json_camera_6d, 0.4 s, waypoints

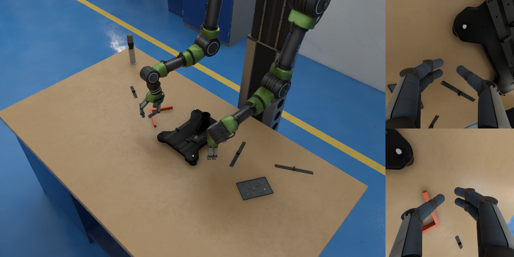R -237 -72 1792, -42 74 52, -89 -22 -41, 18, tips 0 -18 145, 12 17 146, -12 17 146. L 83 114 1625, -7 67 74, -10 -74 66, 25, tips 0 22 146, 12 -20 147, -12 -20 146. Base. Camera 1330, 2 -70 -71
{"right": {"position": [-0.237, -0.072, 1.792], "rotation": [0.188, 0.633, -0.751, -0.887, -0.219, -0.407], "gripper": 0.018, "thumb": [0.000, -0.018, 0.145], "index": [0.012, 0.017, 0.146], "middle": [-0.012, 0.017, 0.146]}, "left": {"position": [0.083, 0.114, 1.625], "rotation": [-0.993, 0.028, -0.115, -0.098, -0.741, 0.664], "gripper": 0.025, "thumb": [0.000, 0.022, 0.146], "index": [0.012, -0.020, 0.147], "middle": [-0.012, -0.020, 0.146]}, "base": [0.000, 0.000, 0.000]}

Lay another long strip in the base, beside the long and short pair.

{"right": {"position": [-0.237, -0.072, 1.792], "rotation": [0.188, 0.633, -0.751, -0.887, -0.220, -0.407], "gripper": 0.019, "thumb": [0.000, -0.018, 0.145], "index": [0.012, 0.018, 0.146], "middle": [-0.012, 0.016, 0.146]}, "left": {"position": [0.231, 0.091, 1.708], "rotation": [-0.989, 0.097, -0.114, -0.149, -0.708, 0.690], "gripper": 0.025, "thumb": [0.000, 0.022, 0.146], "index": [0.012, -0.020, 0.146], "middle": [-0.012, -0.020, 0.146]}, "base": [0.000, 0.000, 0.000]}
